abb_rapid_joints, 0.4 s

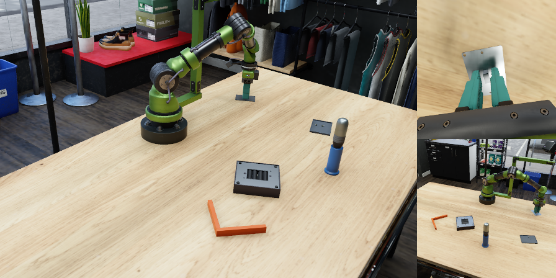R joints -56 55 47 85 -63 69 64, 40 493 17, 0 0 -100, -51 86 0, 19. Camera 931 -1023 732, -51 72 -48, 80 60 5
MoveAbsJ [-55.7,55.1,46.8,85.3,-63.2,69.4,63.7], vmax, fine, tool0;
g_MoveTo 18.5;

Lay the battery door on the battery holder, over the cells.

MoveAbsJ [-55.7,55.2,46.8,85.3,-63.2,69.2,63.8], vmax, fine, tool0;
g_MoveTo 0.0;
